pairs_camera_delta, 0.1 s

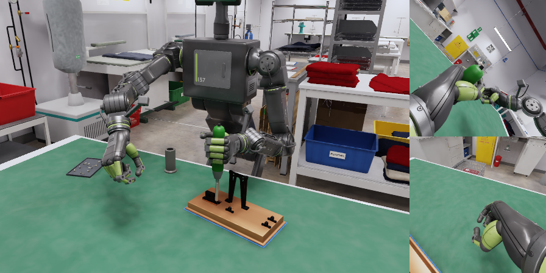R -175 114 838, 48 86 18, -36 38 -85, 4, tips 18 33 106, 18 61 108, 7 43 74, -10 40 66, -21 39 60. L -24 16 889, -98 -3 -18, -17 -22 96, 0, tips 35 -62 103, 20 -36 71, 5 -35 70, -9 -30 67, -21 -29 65. Base. Camera 562, 1 -93 -36

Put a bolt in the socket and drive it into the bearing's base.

R: position x=+0 y=+0 z=+0 grip=+1 thumb thumb_x=+0 thumb_y=+0 thumb_z=+1 index index_x=+0 index_y=+0 index_z=+0 middle middle_x=+0 middle_y=+0 middle_z=+0 ring ring_x=+0 ring_y=+0 ring_z=+0 little little_x=+0 little_y=+0 little_z=+0 | L: position x=+0 y=+1 z=+1 rotation rx=-0.1 ry=+0.0 rz=+0.1 thumb thumb_x=-1 thumb_y=-3 thumb_z=-1 index index_x=+1 index_y=-9 index_z=-13 middle middle_x=-1 middle_y=-10 middle_z=-16 ring ring_x=-2 ring_y=-12 ring_z=-17 little little_x=+0 little_y=-10 little_z=-18 | base forward=+0 left=+0 turn_left=+0.0
